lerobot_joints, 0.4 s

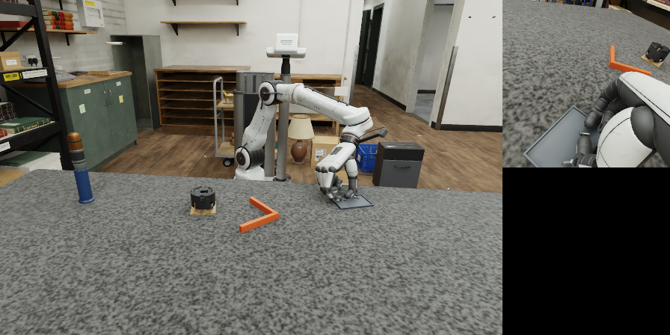R joints -49 17 85 -70 88 96, 590 369 2, 29 18 -94, 58 -82 2, 5, tips 24 47 155, 25 86 156, 9 62 106, -14 57 94, -30 56 84. Torso joints 130. Base. Camera 1559 175 487, -93 -10 -36, -11 99 1
{"j1.pos": -49.2, "j2.pos": 17.4, "j3.pos": 84.8, "j4.pos": -69.9, "j5.pos": 88.5, "j6.pos": 95.8, "grip.pos": 4, "thumb_x.pos": 24.2, "thumb_y.pos": 47.5, "thumb_z.pos": 154.6, "index_x.pos": 25.4, "index_y.pos": 85.9, "index_z.pos": 156.2, "middle_x.pos": 8.9, "middle_y.pos": 61.9, "middle_z.pos": 105.6, "ring_x.pos": -14.2, "ring_y.pos": 57.1, "ring_z.pos": 93.8, "little_x.pos": -30.2, "little_y.pos": 55.8, "little_z.pos": 84.1, "t1.pos": 130.2, "forward.pos": 0.0, "left.pos": 0.0, "turn_left.pos": 0.0}

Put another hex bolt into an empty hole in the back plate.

{"j1.pos": -49.0, "j2.pos": 17.1, "j3.pos": 85.3, "j4.pos": -69.6, "j5.pos": 87.8, "j6.pos": 95.6, "grip.pos": 0, "thumb_x.pos": 24.3, "thumb_y.pos": 54.1, "thumb_z.pos": 154.6, "index_x.pos": 25.4, "index_y.pos": 78.4, "index_z.pos": 156.5, "middle_x.pos": 8.7, "middle_y.pos": 61.9, "middle_z.pos": 105.1, "ring_x.pos": -14.2, "ring_y.pos": 57.5, "ring_z.pos": 93.4, "little_x.pos": -29.6, "little_y.pos": 56.0, "little_z.pos": 83.7, "t1.pos": 130.2, "forward.pos": -0.1, "left.pos": 0.3, "turn_left.pos": 0.0}
